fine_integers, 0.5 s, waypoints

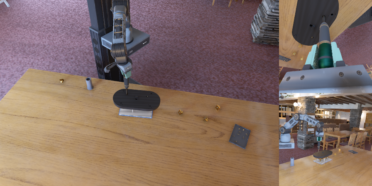R 458 -382 283, 4 19 -98, -97 23 0, 30. Base. Camera 1105 -1019 1088, -44 52 -73, 75 66 1
45828,-38232,28302,-18443,23400,1892,2960,0,0,0

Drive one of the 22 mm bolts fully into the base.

45890,-38182,27832,-18474,23343,1900,95,1,0,-5
